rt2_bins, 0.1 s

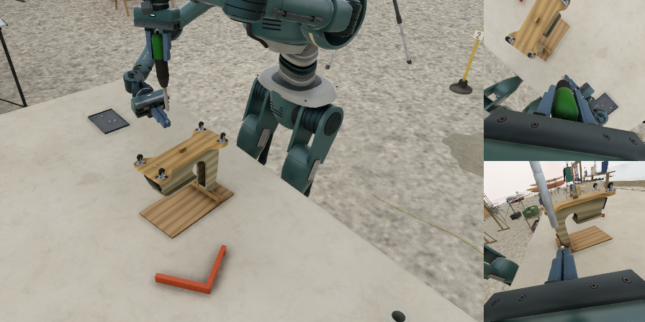R 420 -75 139, 1 96 -28, 100 -1 0, 2. L 422 -56 361, 11 8 -99, 56 -83 -1, 34. Base. Camera 899 927 800, -49 -64 -60, -79 61 0

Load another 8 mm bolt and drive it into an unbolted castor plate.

0 128 128 128 128 128 128 254 128 128 128 128 128 128 255 128 128 128
